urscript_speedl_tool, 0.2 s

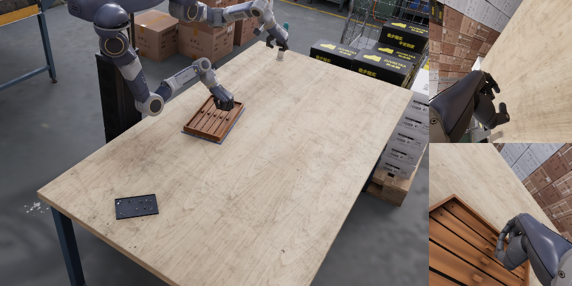R 117 1057 1563, 2 100 -9, 94 -5 -33, 0, tips 18 39 106, 19 51 108, 7 44 66, -10 42 58, -21 40 53. L 349 837 1785, 4 91 42, -94 -11 33, 13, tips 18 -27 106, 17 -67 107, 7 -43 74, -10 -40 66, -21 -39 59. Base. Camera 1115, 4 62 78, 100 -7 0

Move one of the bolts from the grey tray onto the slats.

speedl(in_tool([0.208, -0.064, -0.004, 0.00, -0.02, 0.09]), a=5) # right
rq_move(254) # right
set_thumb([0.000, 0.000, 0.000]) # right
set_index([0.000, 0.000, 0.000]) # right
set_middle([0.000, 0.000, 0.000]) # right
set_ring([0.000, 0.000, 0.000]) # right
set_little([0.000, 0.000, 0.000]) # right
speedl(in_tool([0.000, 0.000, 0.000, 0.00, 0.00, 0.00]), a=5) # left
rq_move(221) # left
set_thumb([0.000, 0.000, 0.000]) # left
set_index([0.000, 0.000, 0.000]) # left
set_middle([0.000, 0.000, 0.000]) # left
set_ring([0.000, 0.000, 0.000]) # left
set_little([0.000, 0.000, 0.000]) # left
set_base([0.000, 0.000, 0.00])
